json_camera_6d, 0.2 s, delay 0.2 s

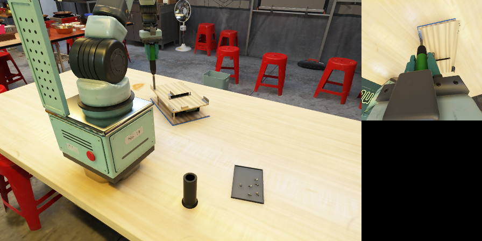R -138 -308 1173, 1 86 50, 91 -22 36, 30. Camera 579, -1 -86 -51
{"arm": {"position": [-0.138, -0.308, 1.173], "rotation": [-0.420, -0.453, 0.786, 0.907, -0.220, 0.358], "gripper": 0.030}}

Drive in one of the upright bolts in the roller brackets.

{"arm": {"position": [-0.137, -0.303, 1.173], "rotation": [-0.420, -0.467, 0.779, 0.908, -0.223, 0.356], "gripper": 0.000}}
